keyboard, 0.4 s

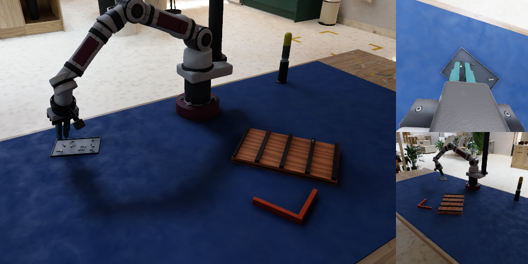R -430 602 946, -30 89 34, 74 -1 67, 10. Camera 653, 0 53 85, 100 -1 0

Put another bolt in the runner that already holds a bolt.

> a1 f7 w1
